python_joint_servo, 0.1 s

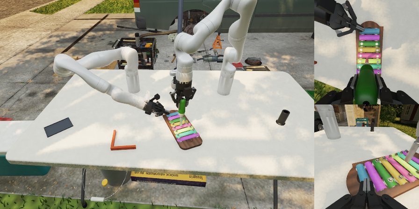R joints -41 81 -52 128 -43 9 153, 352 -73 44, -7 89 -46, 100 8 0, 0. L joints 21 35 -29 82 17 67 -76, 462 15 202, 0 -1 -100, -41 91 -1, 36. Camera 1208 -29 790, -78 -9 -62, -9 100 -3
right.servo_j([-0.714, 1.408, -0.914, 2.236, -0.757, 0.156, 2.676])
right.gripper.move(0.000)
left.servo_j([0.367, 0.616, -0.500, 1.431, 0.305, 1.164, -1.332])
left.gripper.move(0.036)

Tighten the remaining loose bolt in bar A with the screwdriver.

right.servo_j([-0.709, 1.412, -0.910, 2.234, -0.758, 0.141, 2.676])
left.servo_j([0.382, 0.545, -0.510, 1.554, 0.282, 1.112, -1.376])
left.gripper.move(0.026)
